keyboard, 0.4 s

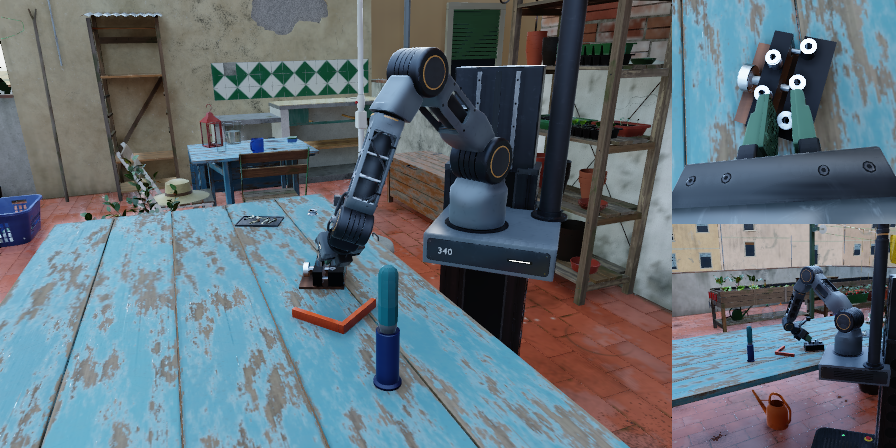R -21 436 1049, -25 64 73, 94 -1 33, 16. Base. Camera 1277, -1 32 95, 100 3 0

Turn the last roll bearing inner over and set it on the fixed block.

> a1 f6 x7
